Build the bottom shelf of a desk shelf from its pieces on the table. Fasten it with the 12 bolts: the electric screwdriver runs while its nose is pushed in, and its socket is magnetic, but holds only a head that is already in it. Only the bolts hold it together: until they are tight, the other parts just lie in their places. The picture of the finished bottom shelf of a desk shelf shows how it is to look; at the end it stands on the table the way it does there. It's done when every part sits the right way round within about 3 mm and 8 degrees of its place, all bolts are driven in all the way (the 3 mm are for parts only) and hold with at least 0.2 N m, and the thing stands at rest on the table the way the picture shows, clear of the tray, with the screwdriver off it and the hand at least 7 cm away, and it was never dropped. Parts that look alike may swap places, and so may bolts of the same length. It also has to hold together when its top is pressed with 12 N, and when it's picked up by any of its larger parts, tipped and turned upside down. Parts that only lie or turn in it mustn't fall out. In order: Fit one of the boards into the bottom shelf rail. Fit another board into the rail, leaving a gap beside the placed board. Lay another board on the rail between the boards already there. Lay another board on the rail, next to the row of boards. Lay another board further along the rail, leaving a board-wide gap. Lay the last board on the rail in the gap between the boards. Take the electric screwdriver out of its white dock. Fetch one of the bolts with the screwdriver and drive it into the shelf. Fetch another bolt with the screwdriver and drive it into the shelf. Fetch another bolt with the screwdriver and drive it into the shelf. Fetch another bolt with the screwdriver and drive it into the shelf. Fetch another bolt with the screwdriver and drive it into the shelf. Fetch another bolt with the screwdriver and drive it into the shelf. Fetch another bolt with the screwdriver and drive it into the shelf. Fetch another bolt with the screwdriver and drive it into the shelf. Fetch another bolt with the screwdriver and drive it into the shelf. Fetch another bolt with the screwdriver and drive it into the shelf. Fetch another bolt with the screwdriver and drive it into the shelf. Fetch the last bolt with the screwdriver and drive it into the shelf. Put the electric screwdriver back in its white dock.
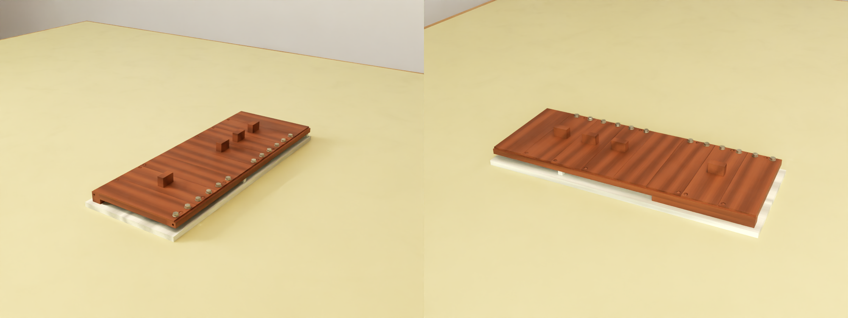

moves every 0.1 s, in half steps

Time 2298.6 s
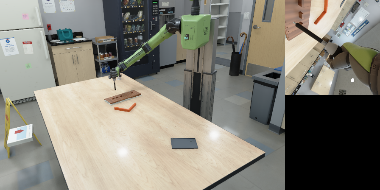C523 R419638691412503452548502412000t535564602i520538567m505537566r490535560e508593748

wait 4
Rr500510494
R502502499500502500500
R502512499500504500500
R502520499499508498500
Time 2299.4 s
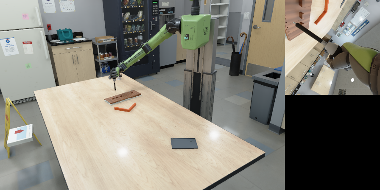C523 R419639691412502453547502412000t535564602i520538567m506537566r491535560e509594748

R500522500500508497500i501506491
R501520502500508497500
Rr499509494
R502502499m500511494
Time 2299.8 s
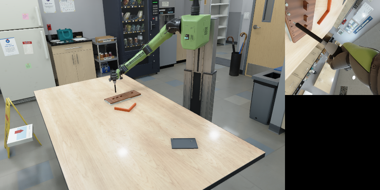C523 R419643691410503457543502410000t535564602i520538567m506537566r491535560e510597746

hold
Ri500507491
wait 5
Rm500510493
hold
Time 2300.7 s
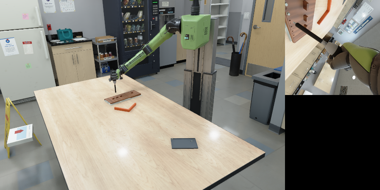C523 R419643691410503457543502410000t535564602i520538567m506537566r491535560e510597746

hold
Rr499509493
Ri501506491
hold
hold
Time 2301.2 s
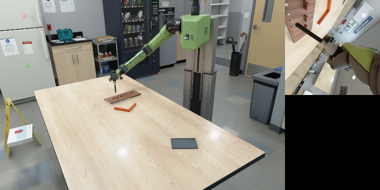C523 R419643691410503457543502410000t535564602i520538567m506537566r491535560e510597746

hold
hold
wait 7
Rr498509494
Rm499510494
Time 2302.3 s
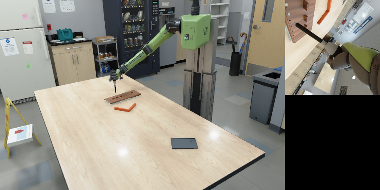C523 R419643691410503457543502410000t535564602i520538567m506537566r490535560e510597746

hold
hold
hold
Rr500509494
hold
hold
hold
Rm500510494
Ri500507491
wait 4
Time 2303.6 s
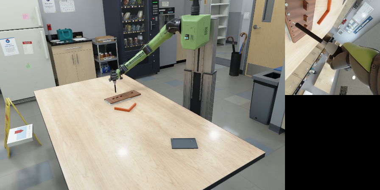C523 R419643691410503457543502410000t535564602i520538567m505537567r490535560e510597746

hold
Rm501510493
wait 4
Ri501506491r499509493
hold
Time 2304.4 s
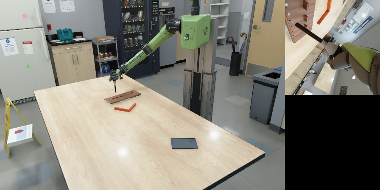C523 R419643691410503457543502410000t535564602i520538567m506537566r490535560e510597746

Rm499510494
hold
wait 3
Rr500509494
hold
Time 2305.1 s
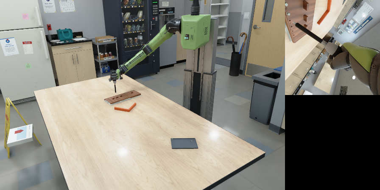C523 R419643691410503457543502410000t535564602i520538567m505537566r491535560e510597746

hold
hold
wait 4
Rm500510494
hold
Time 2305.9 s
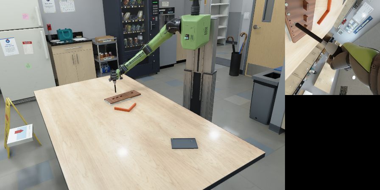C523 R419643691410503457543502410000t535564602i520538567m505537566r491535560e510597746

Rr499509494
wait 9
Rm500510493
hold
hold
hold
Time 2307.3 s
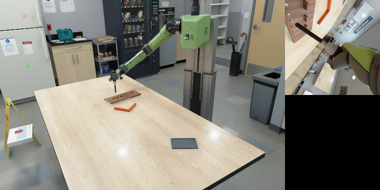C523 R419643691410503457543502410000t535564602i520538567m505537566r491535560e510597746

R498502494503504500500i501507491
R496506488506506501500
R493508485504508499500
R493510488502508499500
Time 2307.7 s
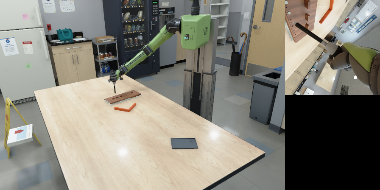C523 R417644689408503461539504408000t535564602i520538567m506537566r491535560e510598745

R497510492502506499500
R499512498502504499500
hold
R500502500499502498500r499509493
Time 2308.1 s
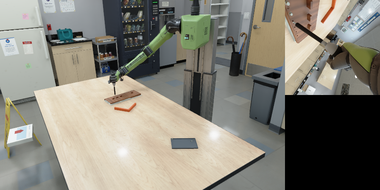C523 R417647688407503464536504407000t535564602i520538567m506537566r491535560e511600743

hold
hold
R503498500
hold
Ri500507491
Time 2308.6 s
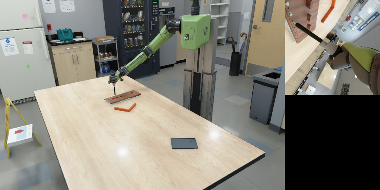C523 R417647688407503464536503407000t535564602i520538567m506537566r490535560e511600743

Rm500511494r499509494
hold
hold
hold
hold
hold
hold
hold
hold
Ri501507491
hold
hold
hold
hold
Rm500510493
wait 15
Rr500509493
hold
hold
hold
Rm499511494
hold
Rr499509494
hold
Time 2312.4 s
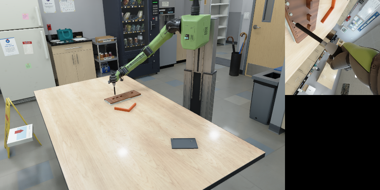C523 R417647688407503464536503407000t535564602i520538567m505537566r491535560e511600743

hold
hold
Rm500510494
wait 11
Rm501510493
hold
hold
hold
hold
hold
Rm499510494
hold
hold
R500500500
R500502500
R500504500
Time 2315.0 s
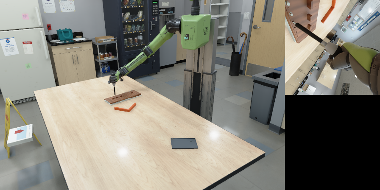C523 R417647688407503465535503407000t535564602i520538567m505537566r491535560e511600742

R500502500500502500500
R502500499
R503498498r499509493
R504502499
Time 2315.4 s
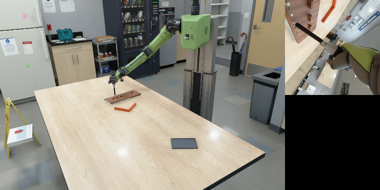C523 R417647688406503465535504406000t535564602i520538567m505537566r490535560e511601742

R504502502
R502502503m500510493
R500502503i501507492
R497498500
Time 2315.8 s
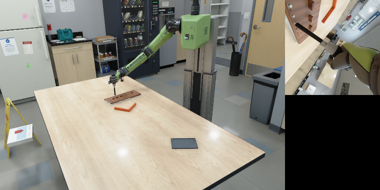C523 R417648689406503465535503406000t535564602i520538567m505537566r490535560e511601742

hold
hold
R502500499
Rr499509494
hold
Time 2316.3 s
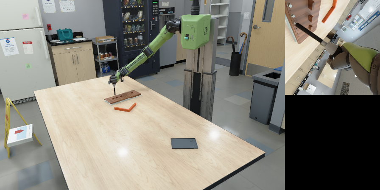C523 R417648689406503466534503406000t535564602i520538567m505537566r490535560e511601741

hold
hold
hold
hold
hold
hold
Rm500510494
Ri501507491
hold
hold
hold
hold
hold
hold
hold
Ri500506491
hold
hold
hold
hold
hold
hold
hold
hold
Rm500510493r500509493
hold
hold
hold
hold
hold
Ri501506491
hold
hold
Rr499509494
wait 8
Rm499511494
Rr499509494
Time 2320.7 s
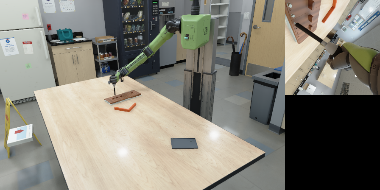C523 R417648689406503466534503406000t535564602i520538567m505537566r491535560e511601741

hold
hold
hold
hold
Rm500510494
hold
hold
Rm500510493
hold
hold
hold
hold
Rr499509493
hold
hold
Ri500507491
Rm501510494
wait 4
Rm500510494
R500500500
hold
R500500500502500499500m499510493
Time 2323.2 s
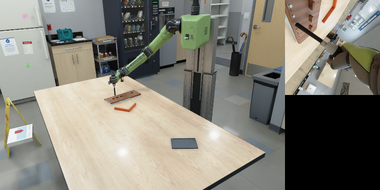C523 R417648689406503466534503406000t535564602i520538567m506537566r490535560e511601741

R500502500
Ri501507491
R502500499
R503500498
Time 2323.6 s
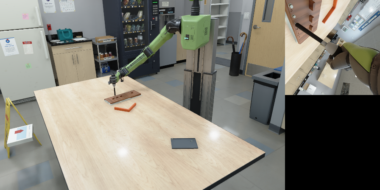C523 R417649689406503466534504406000t535564602i520538567m505537566r490535560e511602742

hold
R500500500499502498500
R495500504r500509494
R492500503500504500500
